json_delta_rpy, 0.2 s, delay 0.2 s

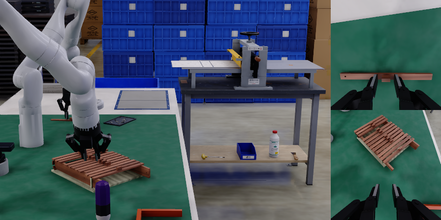R 389 -288 171, 0 50 -86, 100 0 0, 28. L 164 712 33, 0 0 -100, 99 -13 0, 36. Camera 585 -1731 669, 2 97 -24, 100 -2 0

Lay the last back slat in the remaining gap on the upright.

{"left": {"grip": 0.15}}
